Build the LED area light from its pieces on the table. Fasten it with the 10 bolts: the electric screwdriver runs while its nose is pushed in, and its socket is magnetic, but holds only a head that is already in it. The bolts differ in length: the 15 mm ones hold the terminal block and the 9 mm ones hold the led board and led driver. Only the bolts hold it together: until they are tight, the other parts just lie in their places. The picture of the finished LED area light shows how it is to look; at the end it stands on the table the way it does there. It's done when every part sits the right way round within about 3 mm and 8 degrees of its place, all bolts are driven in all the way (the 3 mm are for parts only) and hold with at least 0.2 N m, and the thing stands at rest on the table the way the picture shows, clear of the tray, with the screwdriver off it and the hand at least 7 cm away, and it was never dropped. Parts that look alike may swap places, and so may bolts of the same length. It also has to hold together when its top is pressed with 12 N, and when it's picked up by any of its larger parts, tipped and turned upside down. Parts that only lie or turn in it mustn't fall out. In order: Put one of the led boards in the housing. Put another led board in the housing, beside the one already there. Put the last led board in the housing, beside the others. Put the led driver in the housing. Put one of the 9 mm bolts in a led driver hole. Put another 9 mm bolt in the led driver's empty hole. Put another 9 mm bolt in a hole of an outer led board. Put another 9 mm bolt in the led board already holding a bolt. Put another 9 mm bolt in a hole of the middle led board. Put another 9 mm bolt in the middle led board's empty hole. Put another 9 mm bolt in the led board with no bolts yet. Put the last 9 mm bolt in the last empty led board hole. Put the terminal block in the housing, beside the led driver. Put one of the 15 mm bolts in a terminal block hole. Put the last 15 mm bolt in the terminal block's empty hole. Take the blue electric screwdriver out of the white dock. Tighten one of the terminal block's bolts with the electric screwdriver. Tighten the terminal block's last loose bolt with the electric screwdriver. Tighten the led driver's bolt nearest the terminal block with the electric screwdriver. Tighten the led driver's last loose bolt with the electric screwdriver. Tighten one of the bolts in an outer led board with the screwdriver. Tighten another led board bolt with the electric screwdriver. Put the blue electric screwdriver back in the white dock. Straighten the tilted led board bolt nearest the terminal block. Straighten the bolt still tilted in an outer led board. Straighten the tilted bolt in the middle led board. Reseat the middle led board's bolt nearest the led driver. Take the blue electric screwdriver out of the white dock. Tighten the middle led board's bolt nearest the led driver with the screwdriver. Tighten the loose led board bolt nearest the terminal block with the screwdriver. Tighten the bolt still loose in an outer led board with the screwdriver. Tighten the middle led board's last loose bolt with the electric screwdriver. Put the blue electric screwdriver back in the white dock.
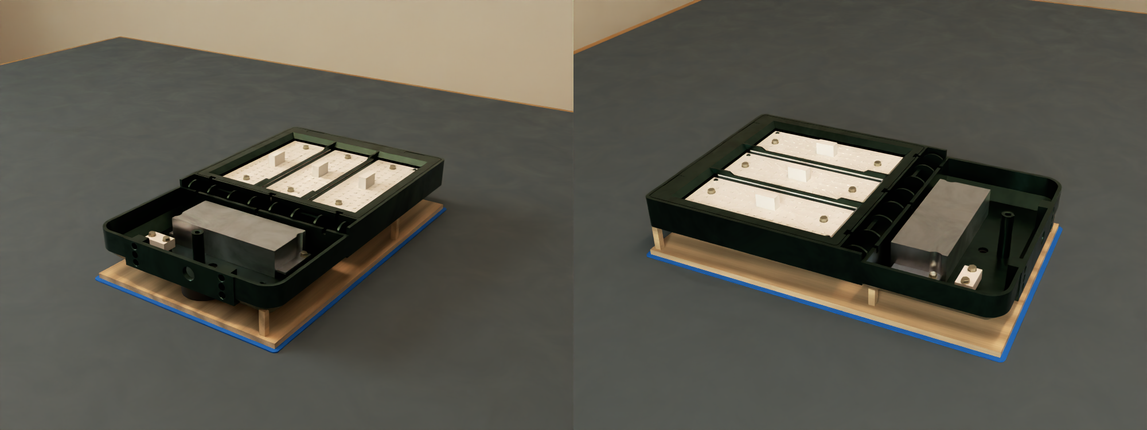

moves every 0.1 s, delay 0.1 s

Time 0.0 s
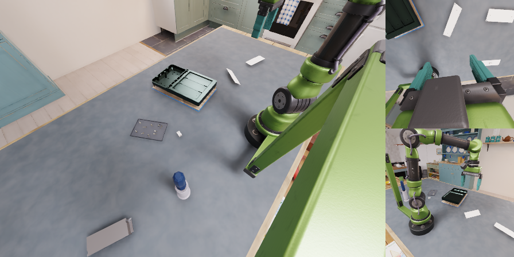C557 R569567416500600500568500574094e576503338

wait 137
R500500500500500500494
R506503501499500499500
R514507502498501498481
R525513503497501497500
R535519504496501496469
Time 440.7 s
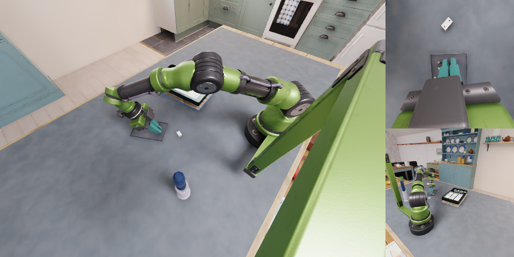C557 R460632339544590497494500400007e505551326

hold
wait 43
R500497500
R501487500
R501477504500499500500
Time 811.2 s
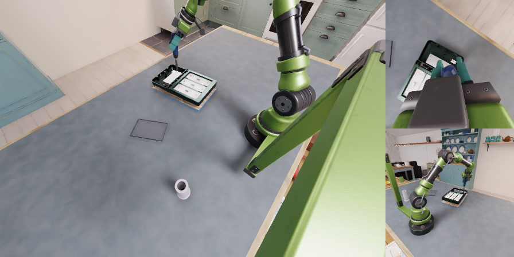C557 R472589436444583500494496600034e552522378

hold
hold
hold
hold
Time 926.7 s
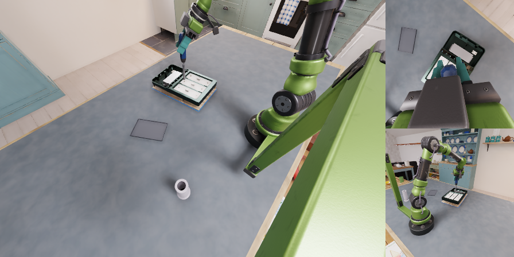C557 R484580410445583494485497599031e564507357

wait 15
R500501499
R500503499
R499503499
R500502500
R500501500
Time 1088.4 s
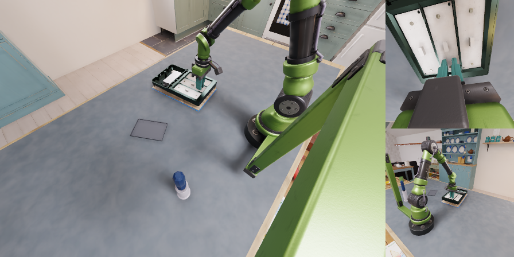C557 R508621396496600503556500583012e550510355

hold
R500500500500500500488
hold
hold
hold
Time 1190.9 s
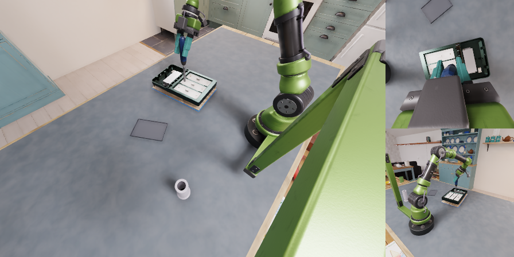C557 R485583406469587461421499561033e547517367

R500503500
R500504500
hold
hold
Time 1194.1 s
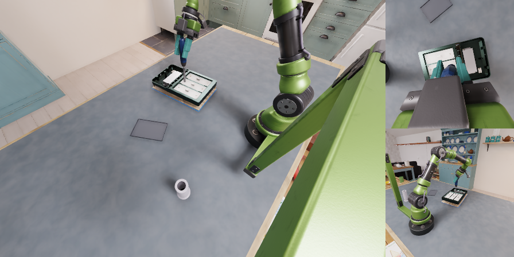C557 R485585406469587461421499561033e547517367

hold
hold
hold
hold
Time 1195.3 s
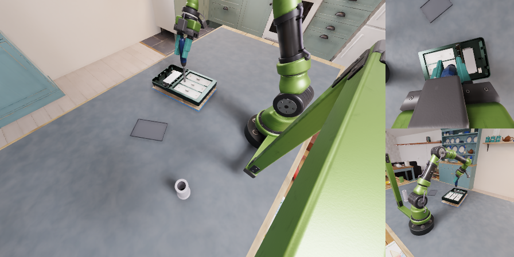C557 R485585406469587461421499561033e547517367

hold
hold
hold
hold
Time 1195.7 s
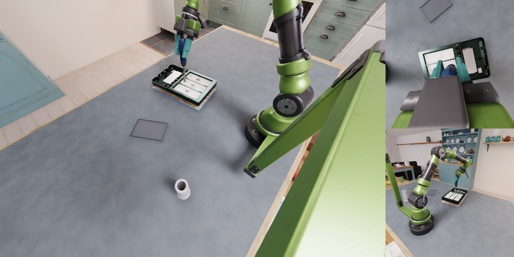C557 R485585406469587461421499561033e547517367

hold
hold
hold
hold
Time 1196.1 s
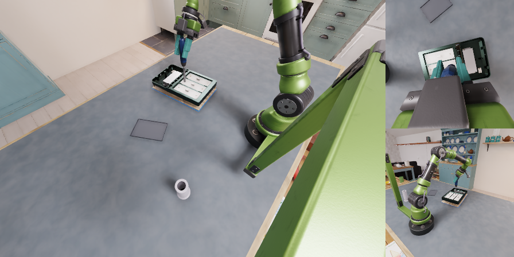C557 R485585406469587461421499561033e547517367

hold
hold
hold
hold
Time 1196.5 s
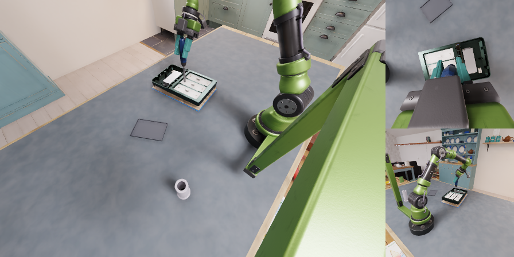C557 R485585406469587461421499561033e547517367

hold
hold
hold
hold
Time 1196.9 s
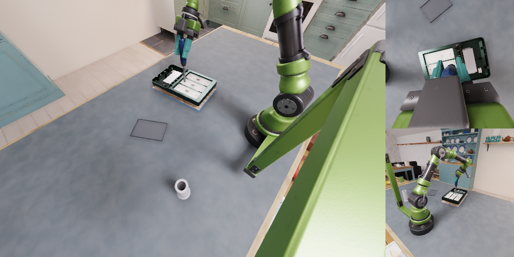C557 R485585406469587461421499561033e547517367

hold
hold
hold
hold
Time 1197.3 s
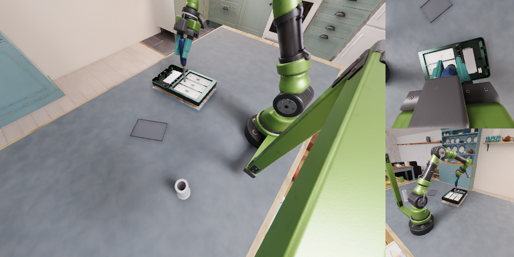C557 R485585406469587461421499561033e547517367

hold
hold
hold
hold
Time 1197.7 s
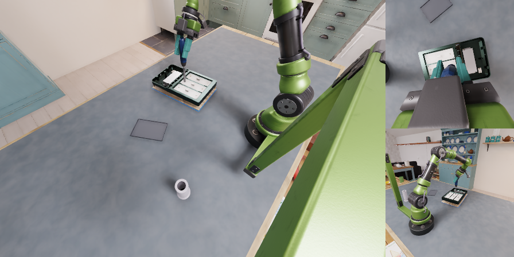C557 R485585406469587461421499561033e547517367

hold
hold
hold
hold
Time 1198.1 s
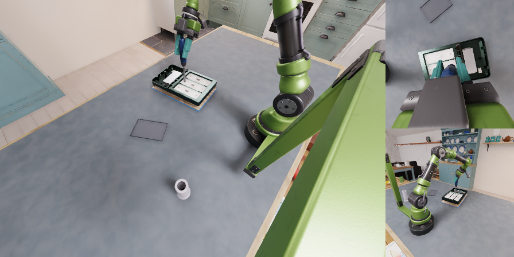C557 R485585406469587461421499561033e547517367

hold
hold
hold
hold
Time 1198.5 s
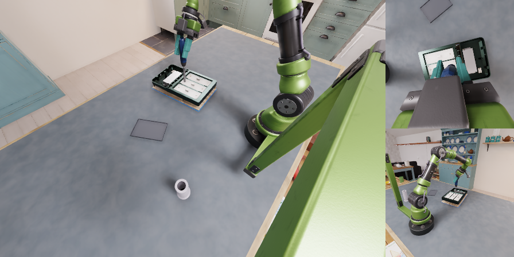C557 R485585406469587461421499561033e547517367

R501500499
R502492499
R503486502
R505480507
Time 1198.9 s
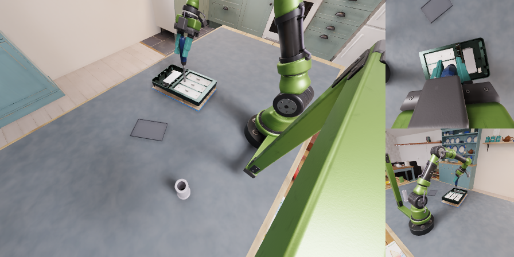C557 R485583406469587461421499561033e547517367

R510483515
R516491523
R517498524
R512501518
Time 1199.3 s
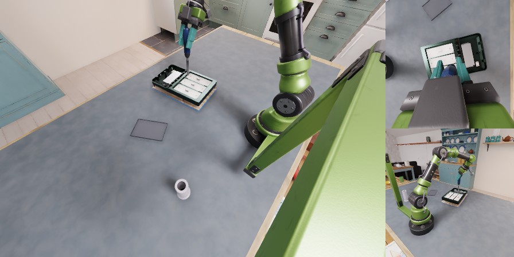C557 R490578413469587461421499561033e549517369

R505502510
hold
R500499501
hold
hold
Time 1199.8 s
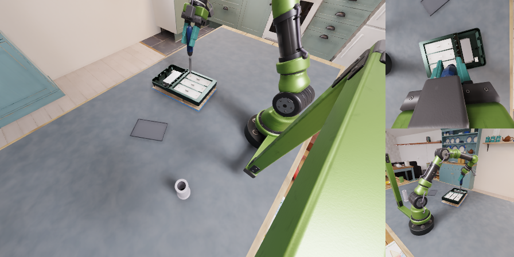C557 R493578417469587461421499561033e549519372

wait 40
R502501499
R505503498
R506503498
R506503498
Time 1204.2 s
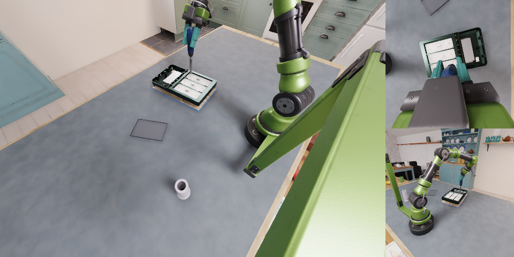C557 R494579416469587461421499561033e550519372

R505504498
R504504498
R502504499
R500504500
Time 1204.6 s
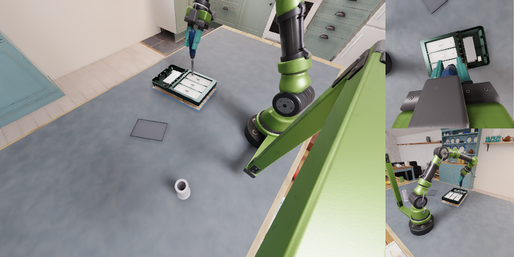C557 R496581415469587461421499561033e551517371

R500503501
R500503501
R499502501501500500500
R499501501
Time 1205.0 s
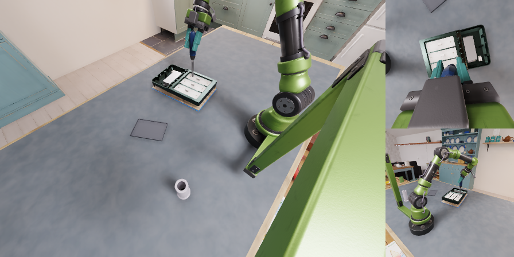C557 R496583416469587461421499561033e550518371

R499500501
R499500501
R499500500
hold
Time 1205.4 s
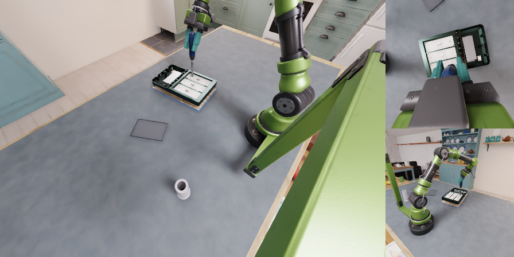C557 R495583416469587462421499561033e550518371

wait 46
R500500500
hold
R500499500
hold
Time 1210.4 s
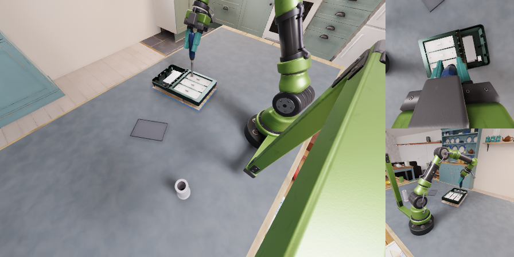C557 R495583416469587462421499561033e550518371

R499499500
R499499500
R499499500
R499499500
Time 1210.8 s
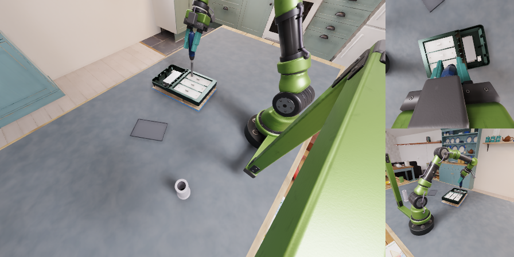C557 R495583416469587462421499561033e550518371

hold
hold
R500500500
hold
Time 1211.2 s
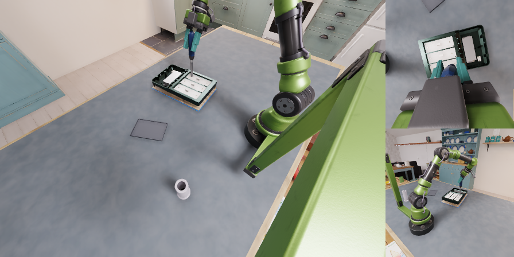C557 R495583416469587462421499561033e550518371

hold
hold
hold
hold
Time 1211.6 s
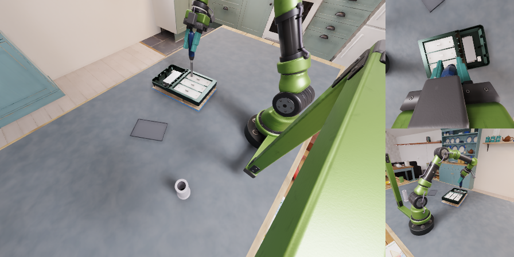C557 R495583416469587462421499561033e550518372

hold
hold
hold
hold
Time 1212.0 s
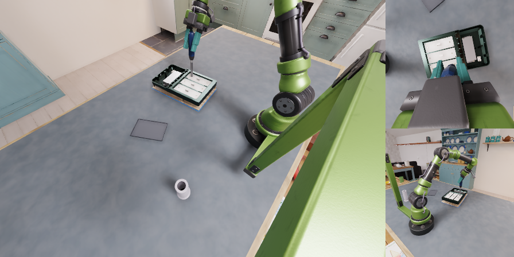C557 R495583416469587462421499561033e550518371

hold
hold
hold
hold
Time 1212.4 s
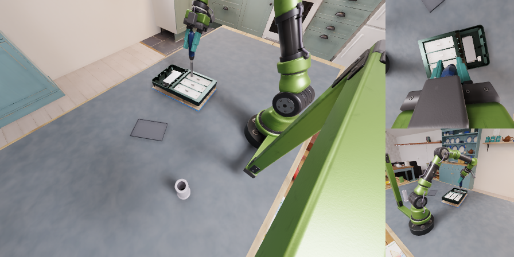C557 R495583416469587462421499561033e550518371

hold
hold
hold
hold
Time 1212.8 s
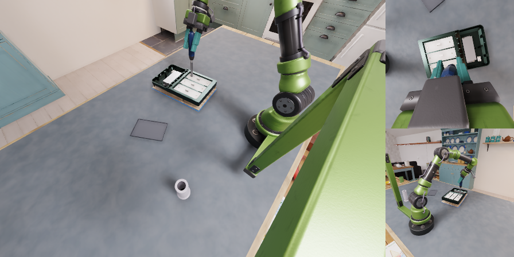C557 R495583416469587462421499561033e550518371

hold
hold
hold
hold
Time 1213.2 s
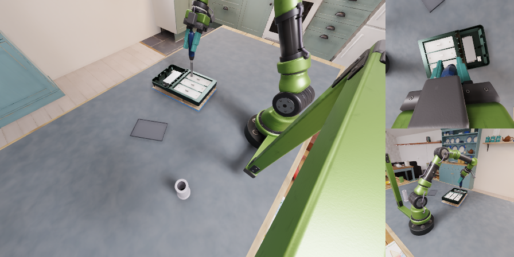C557 R495583416469587462421499561033e550518371

hold
hold
hold
hold
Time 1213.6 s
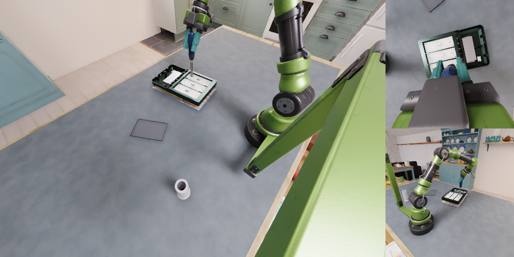C557 R495583416469587462421499561033e550518371

hold
hold
hold
hold
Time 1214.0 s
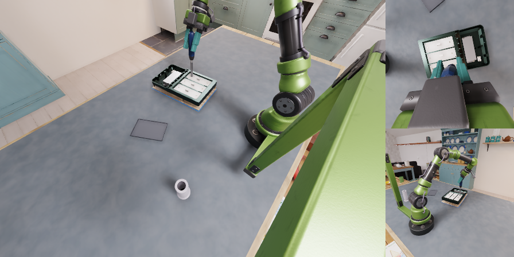C557 R495583416469587462421499561033e550518371

hold
hold
hold
hold
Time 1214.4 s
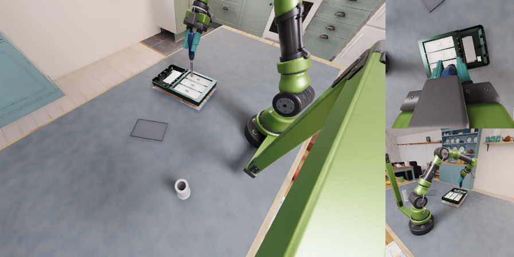C557 R495583416469587462421499561033e550518371

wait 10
R501499499
hold
R501497500
R501494500
